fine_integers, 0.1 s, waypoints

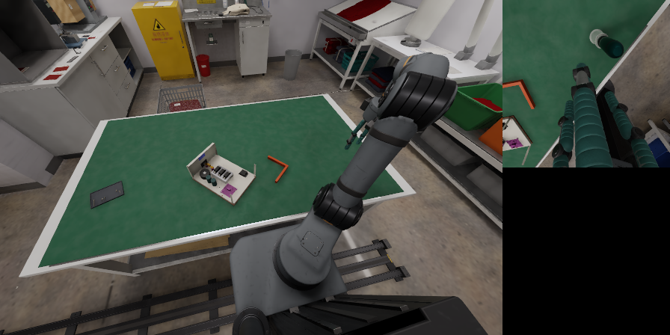R 388 -383 266, 0 1 -100, -26 -96 -1, 62. Base. Camera 12 152 772, 58 -13 -80, -22 -98 0
38841,-38279,26572,-31018,4162,26,6197,0,0,0

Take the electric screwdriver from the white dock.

37490,-44222,25888,-31357,4299,-468,6198,-3,55,1
